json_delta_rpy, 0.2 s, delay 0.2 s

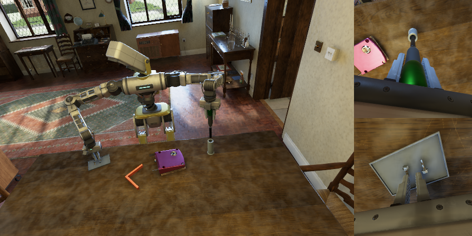R 337 -400 38, 0 0 -100, 12 -99 0, 13. L 412 385 299, 0 0 -100, 50 87 0, 34. Base. Camera 1372 162 987, -82 2 -57, 10 99 -11

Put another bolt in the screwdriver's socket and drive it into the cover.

{"right": {"position": {"x": 0.2, "y": 0.8, "z": -0.1}}, "left": {"grip": 0.22}}
